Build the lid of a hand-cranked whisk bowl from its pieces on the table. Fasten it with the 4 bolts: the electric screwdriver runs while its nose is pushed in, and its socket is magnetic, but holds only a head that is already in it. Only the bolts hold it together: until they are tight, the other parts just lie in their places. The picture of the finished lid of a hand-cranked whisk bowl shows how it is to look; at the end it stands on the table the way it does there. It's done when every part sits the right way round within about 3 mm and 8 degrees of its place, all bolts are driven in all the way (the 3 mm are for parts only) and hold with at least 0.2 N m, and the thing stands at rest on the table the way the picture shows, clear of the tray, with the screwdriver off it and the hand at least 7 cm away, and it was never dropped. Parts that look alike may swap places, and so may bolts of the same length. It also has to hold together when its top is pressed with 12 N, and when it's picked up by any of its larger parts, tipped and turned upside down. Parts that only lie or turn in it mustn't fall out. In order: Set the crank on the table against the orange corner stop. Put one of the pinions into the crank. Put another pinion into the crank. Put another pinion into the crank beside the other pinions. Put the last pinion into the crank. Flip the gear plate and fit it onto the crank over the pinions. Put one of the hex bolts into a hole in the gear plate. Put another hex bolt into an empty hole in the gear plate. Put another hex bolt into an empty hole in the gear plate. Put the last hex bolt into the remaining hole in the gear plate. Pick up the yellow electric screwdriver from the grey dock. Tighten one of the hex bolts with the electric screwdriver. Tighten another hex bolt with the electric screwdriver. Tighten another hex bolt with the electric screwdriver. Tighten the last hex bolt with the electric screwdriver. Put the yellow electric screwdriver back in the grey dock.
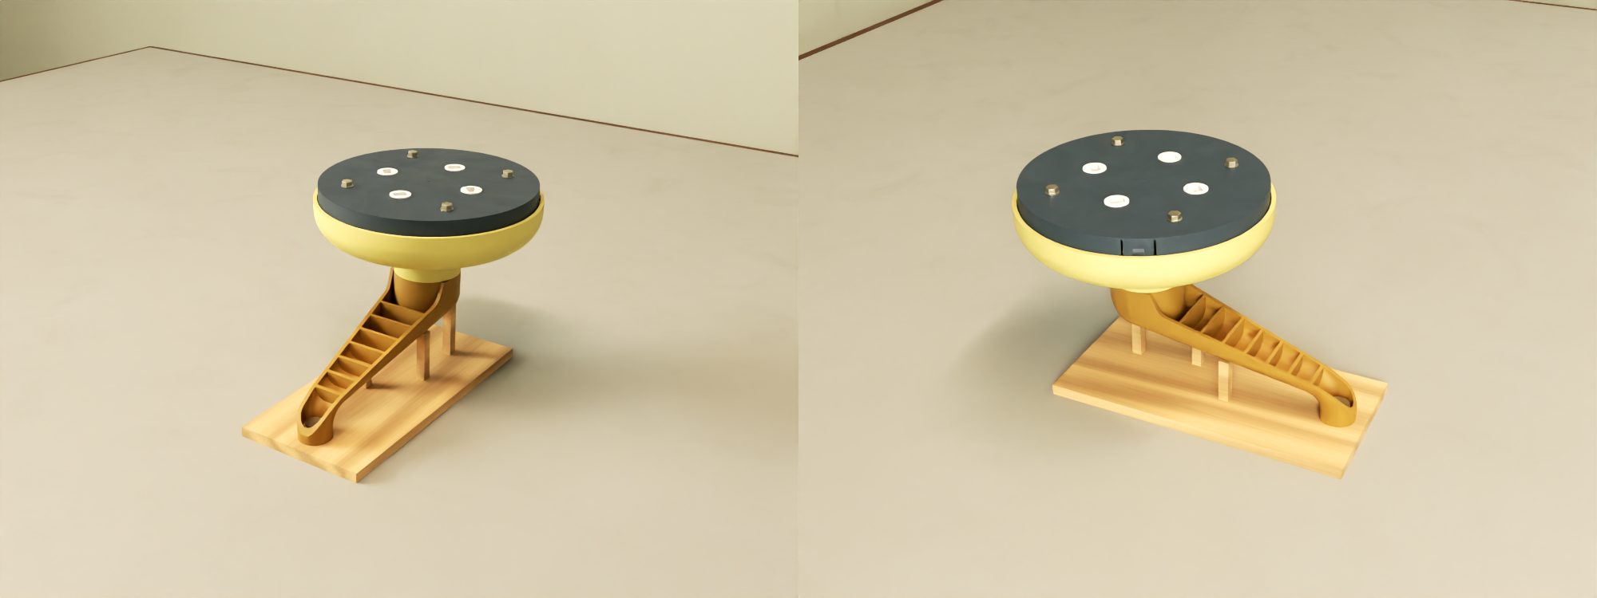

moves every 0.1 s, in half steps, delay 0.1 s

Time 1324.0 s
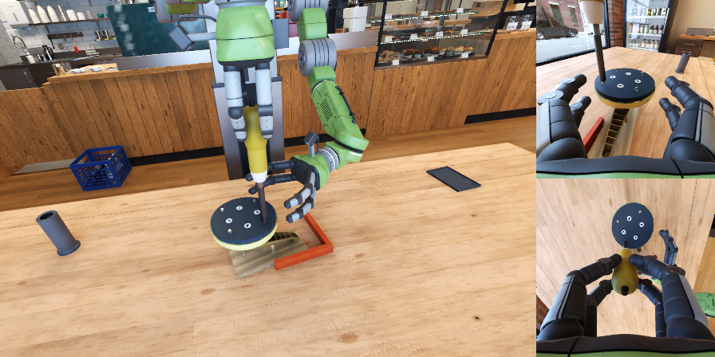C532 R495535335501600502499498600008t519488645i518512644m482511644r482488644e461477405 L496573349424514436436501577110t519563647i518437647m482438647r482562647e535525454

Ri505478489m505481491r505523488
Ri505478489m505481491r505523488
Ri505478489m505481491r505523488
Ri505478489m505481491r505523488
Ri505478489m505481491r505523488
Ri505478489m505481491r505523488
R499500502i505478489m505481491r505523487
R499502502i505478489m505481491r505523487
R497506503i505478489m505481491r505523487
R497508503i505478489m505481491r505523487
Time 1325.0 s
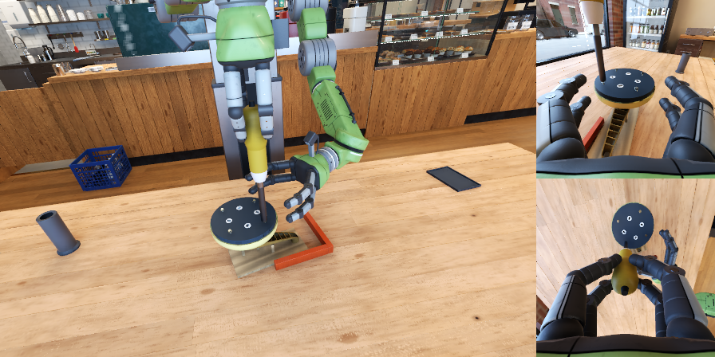C532 R495535334501600502499498600008t519488645i518512644m482511644r482488644e461477405 L496573349424514436436502577110t519563647i518437647m482438647r482562647e535525454

R499508502i505478489m505481491r505523487
R499508502i505478489m505481491r505523487
Ri505478489m505481491r505523487
R499508504i505478489m505481491r505523487
R497510505i505478489m505481491r505523487
Ri505478489m505481491r505523487
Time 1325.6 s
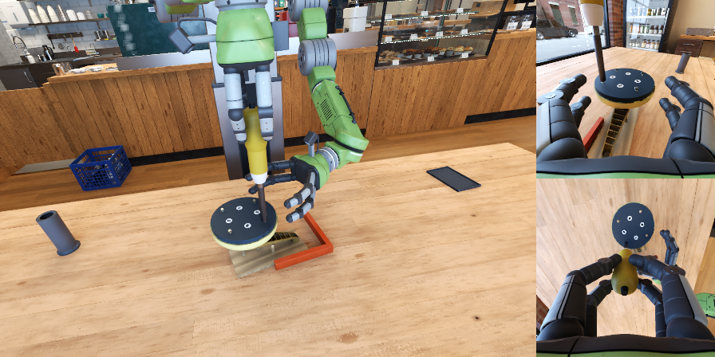C532 R495535334501600502499498600008t519488645i518512644m482511644r482488644e461478405 L496573349424514436436502577110t519563647i518437647m482438647r482562647e535525454

Ri505478489m505481491r505523487
Ri505478489m505481491r505523487
Ri505478489m505481491r505523487
R499510502i505478489m505481491r505523487
Ri505478489m505482491r505523487
Ri505478489m505482491r505523487
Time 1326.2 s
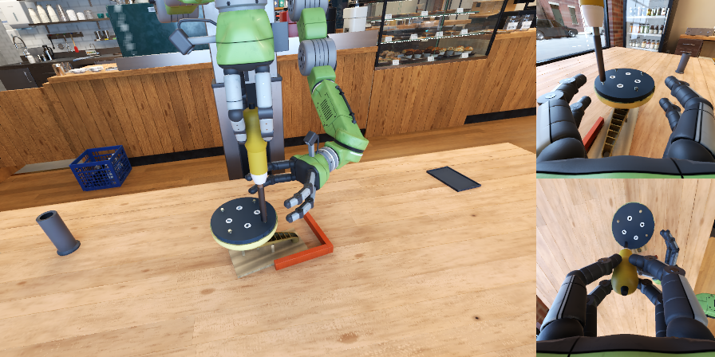C532 R495536334501600502499498600008t519488645i518512644m482511644r482488644e461478405 L496573349424514436436502577110t519563647i518437647m482438647r482562647e535525454

R497508505i505478489m505482491r505523487
Ri505478489m505482491r505523487
Ri505478489m505482491r505523487
Ri505478489m505482491r505523487
R499510504i505478489m505482491r505523487
Ri505478489m505482491r505523487
Ri505478489m505482491r505523487
Ri505478489m505482491r505523487
Ri505478489m505482491r505523487
Ri505478489m506482491r505523487
R497510503i505478489m506482491r505523487
Ri505478489m506482491r505523487
R497510505i505478489m506482491r505523487
Ri505478489m506482491r505523487
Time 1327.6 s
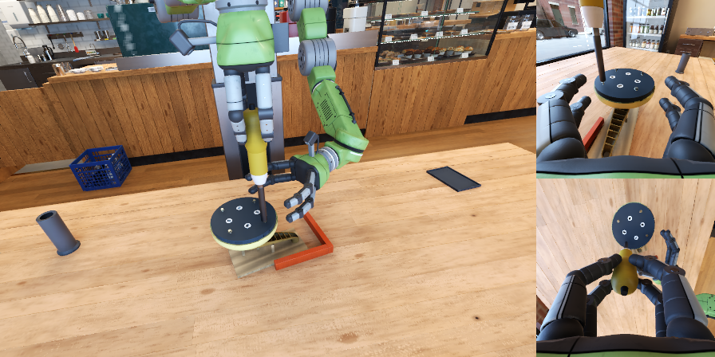C532 R495536334501600502499498600008t519488645i518512644m482511644r482488644e461478405 L496573349424514436436502577110t519563647i518437647m482438647r482562647e535525454

Ri505478489m506482491r505523487
Ri505478489m506482491r505523487
R499512504i505478489m506482491r505523487
Ri506478489m506482491r505523487
Ri506478489m506482491r505523487
R497510503i506478489m506482491r505523487
Ri506478489m506482491r506523487
R497512505i506478489m506482491r506523487
Ri506479489m506482491r506523487
